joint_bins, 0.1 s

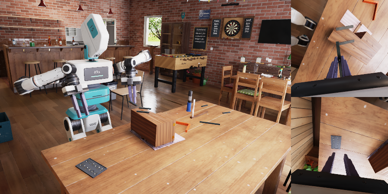R joints 82 61 -61 108 -102 92 -144, 530 -297 1030, 42 6 -90, -14 99 0, 36. L joints 118 21 -107 91 -73 80 12, 504 72 1025, 17 0 -98, 79 60 14, 13. Torso joints 338. Base. Camera 1509 -729 1457, -71 64 -30, 66 75 4

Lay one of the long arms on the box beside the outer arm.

128 128 128 128 128 127 128 72 128 130 126 132 124 129 107 13 129 128 128 128
